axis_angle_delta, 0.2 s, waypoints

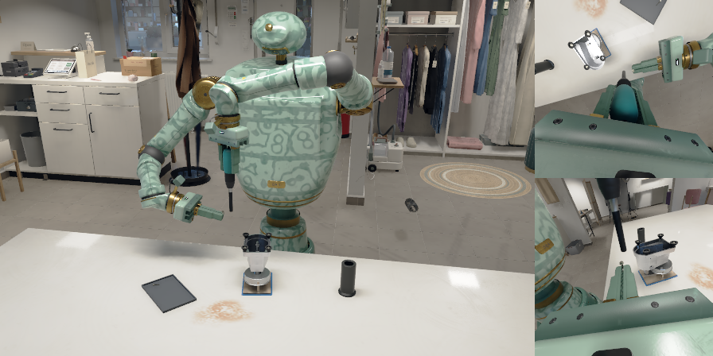R 362 -135 154, 0 98 -22, 100 1 3, 2. L 368 -96 309, 0 0 -100, -50 -87 0, 34. Base. Camera 1554 244 735, -92 -18 -35, -19 98 0

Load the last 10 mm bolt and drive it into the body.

right position: -0.1 1.4 -0.1; rotation: 0.30 0.92 -0.26 1.9; gripper: 0.0
left position: 0.0 0.0 0.1; gripper: 2.4
base: 0.0 0.0 0.0
